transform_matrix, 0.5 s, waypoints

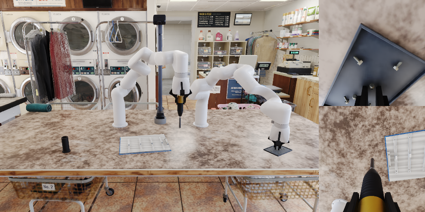R 452 121 309, -14 1 -99, 0 -100 -1, 36. L 501 722 31, -21 12 -97, -50 -86 0, 11. Camera 1715 -6 627, -96 0 -27, 0 100 0
right matrix: 0.990 -0.002 -0.143 0.452 0.000 -1.000 0.015 0.121 -0.143 -0.015 -0.990 0.309; gripper: 0.036
left matrix: 0.839 -0.504 -0.206 0.501 -0.489 -0.864 0.119 0.722 -0.238 0.001 -0.971 0.031; gripper: 0.011

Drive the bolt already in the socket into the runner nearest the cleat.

right matrix: 0.990 -0.002 -0.143 0.452 0.000 -1.000 0.015 0.121 -0.143 -0.015 -0.990 0.310; gripper: 0.001
left matrix: 0.839 -0.504 -0.207 0.501 -0.489 -0.864 0.119 0.722 -0.239 0.001 -0.971 0.031
